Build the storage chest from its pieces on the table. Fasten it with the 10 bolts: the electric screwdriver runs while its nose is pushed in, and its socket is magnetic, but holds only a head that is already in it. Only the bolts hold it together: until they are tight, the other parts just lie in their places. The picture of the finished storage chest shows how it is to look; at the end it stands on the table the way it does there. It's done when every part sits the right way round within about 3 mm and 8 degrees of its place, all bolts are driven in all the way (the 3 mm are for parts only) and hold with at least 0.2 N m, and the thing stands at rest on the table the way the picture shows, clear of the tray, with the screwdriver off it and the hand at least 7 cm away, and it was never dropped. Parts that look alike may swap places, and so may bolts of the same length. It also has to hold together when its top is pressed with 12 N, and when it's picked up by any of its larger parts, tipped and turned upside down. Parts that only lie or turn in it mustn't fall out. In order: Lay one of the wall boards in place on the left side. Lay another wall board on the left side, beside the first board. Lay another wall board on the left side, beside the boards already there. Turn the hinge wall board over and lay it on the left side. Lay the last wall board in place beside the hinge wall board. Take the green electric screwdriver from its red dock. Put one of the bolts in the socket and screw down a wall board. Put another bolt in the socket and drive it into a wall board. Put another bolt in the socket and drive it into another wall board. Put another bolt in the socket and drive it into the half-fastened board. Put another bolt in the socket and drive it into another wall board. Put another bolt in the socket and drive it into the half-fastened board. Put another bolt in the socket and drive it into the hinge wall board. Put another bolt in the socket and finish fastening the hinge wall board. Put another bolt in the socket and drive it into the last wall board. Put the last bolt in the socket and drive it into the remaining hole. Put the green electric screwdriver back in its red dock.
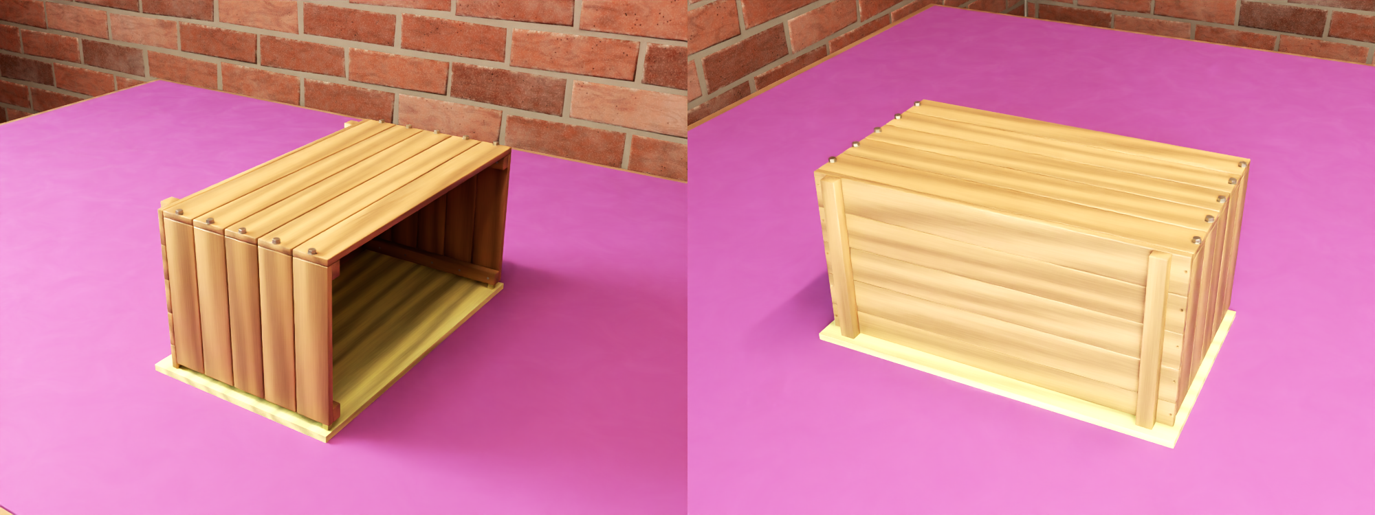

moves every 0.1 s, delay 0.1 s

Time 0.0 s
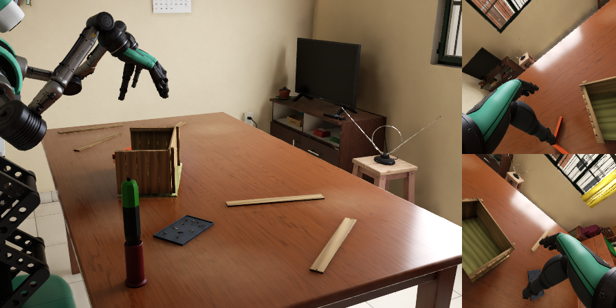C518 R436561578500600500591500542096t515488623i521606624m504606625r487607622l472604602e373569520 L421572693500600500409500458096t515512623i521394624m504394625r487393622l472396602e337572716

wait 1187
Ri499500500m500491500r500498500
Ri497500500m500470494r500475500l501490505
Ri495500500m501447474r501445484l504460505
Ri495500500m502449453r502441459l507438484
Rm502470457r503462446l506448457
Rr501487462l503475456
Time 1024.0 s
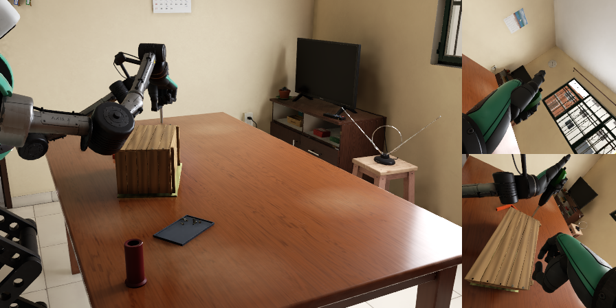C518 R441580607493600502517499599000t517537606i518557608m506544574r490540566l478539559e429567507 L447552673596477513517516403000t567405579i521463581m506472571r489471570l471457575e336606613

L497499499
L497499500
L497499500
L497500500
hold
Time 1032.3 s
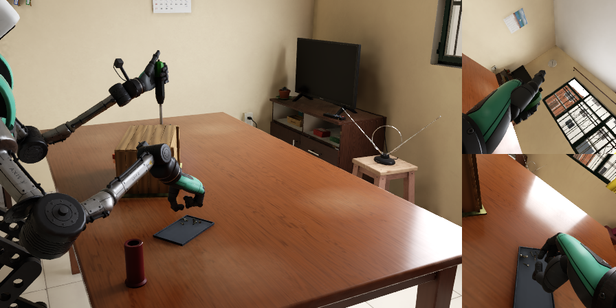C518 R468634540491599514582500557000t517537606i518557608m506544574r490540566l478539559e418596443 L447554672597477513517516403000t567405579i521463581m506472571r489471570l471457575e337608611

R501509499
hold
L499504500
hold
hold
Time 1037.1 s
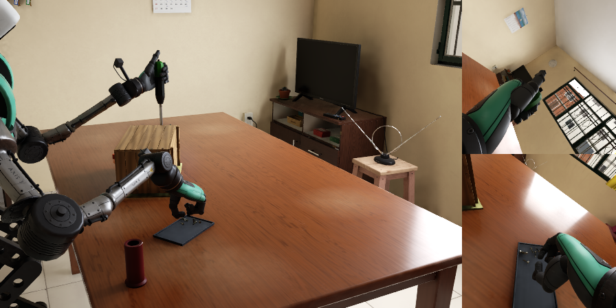C518 R468638540490599514582500557000t517537606i518557608m507544574r490540566l478539559e417596441 L447554672596477513517515403000t568406579i521463582m506472571r489471571l471456576e337608611

hold
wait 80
R500502502500501500500t500504500i500495500 L500500501500497500500
R499505504 L500499502500493500500
R498507506500502500500i501495500 L500499502500493500500
R498508507t500503500i500497499
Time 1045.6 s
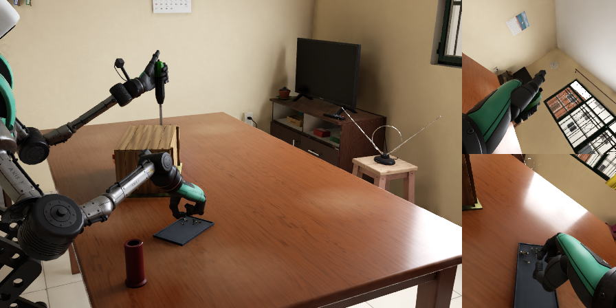C518 R468639540490599514583500556000t517539606i519554608m507544574r490540566l478539559e417597442 L447554673596477517521515403000t568406579i521463582m506472571r489471571l471456576e339608609

R497508507500502500500t500503500 L500499500500500500500
R498508506t501501499i501497498m500500499r500500499 L500499499500503500500
R498507504500501500500t501503498i501494497m500500497r500500497l501501498 L500499498500504500500
R499506501t501503497l501501497 L499498499
R500505500m500500497r500500497 L500497499
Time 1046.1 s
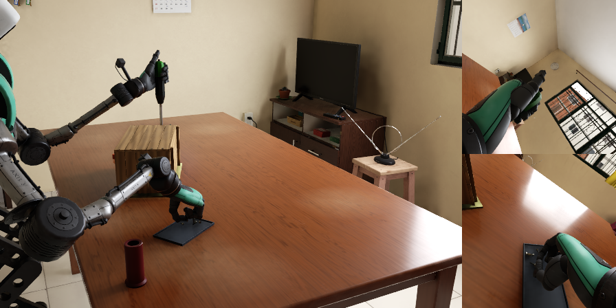C518 R467643544491599514584500554000t518541606i519552608m507544573r490540565l478539559e416599445 L447554673596477517521515403000t568406579i521463582m506472571r489471571l471456576e339608609

R500504500t501504498m500500497r500500497l500500498 L500495500
R500503499m500500497r500500497l500500498 L500494500
Rm500500497r500500497l500500498 L499493499m500498494
Rm500500497r500500497l501501498 L499495499
Rm500500497l500501498
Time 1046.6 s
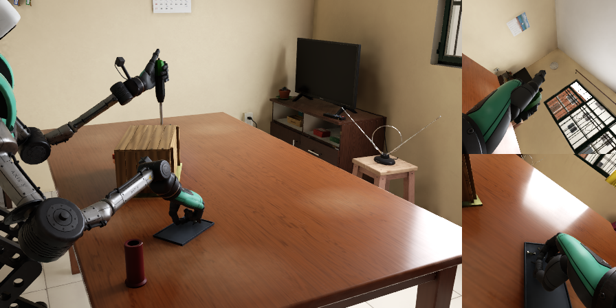C518 R467645544491599514584500554000t518540606i519551608m507544568r490540561l479540555e416600445 L447552673596477517520515403000t568406579i521463582m506472571r489471571l471456576e339608610

Rm500500497r500501497l500501498
Rm500500497l500500498
Rl500501498
Rm500501498r500501499
L500498499
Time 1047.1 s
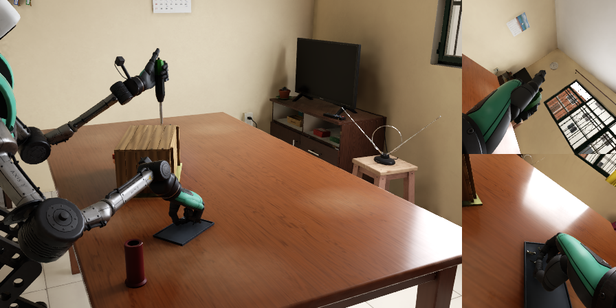C518 R467645543491599514584500554000t518540606i519551608m507544564r490541557l479541552e416600445 L447552673596477517521515403000t568406579i521463582m506472571r489471571l471456576e339608610

Rr499502499
hold
hold
hold
R497499498
R495499496
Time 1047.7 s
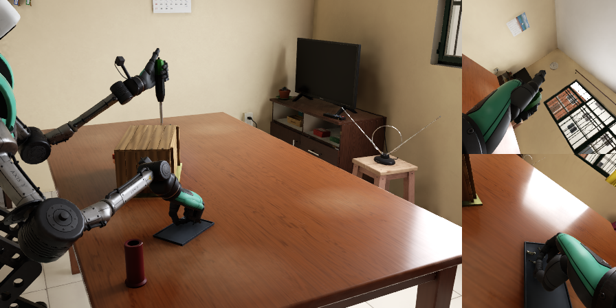C518 R467645544491599514584500554000t518540606i519551608m507545563r490543556l478542551e416600445 L447552673596477517521515403000t568406579i521463582m506472571r489471571l471456576e339608610

R494500495
R493500495
R492499495
R493499495
R493500496
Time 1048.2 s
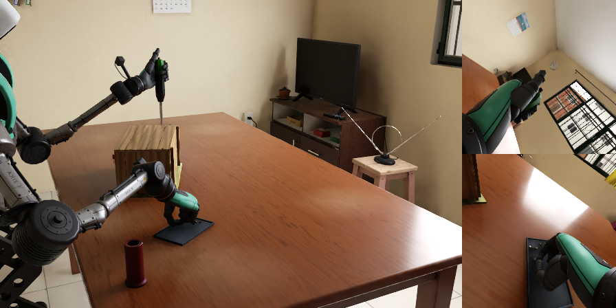C518 R464645541491599514584500554000t518540606i519551608m507545563r490543556l478542551e414600442 L447552673596477517520515403000t568406579i521463582m506472571r489471571l471456576e339608610

R494500496
R496499497
R498499499
hold
hold
hold
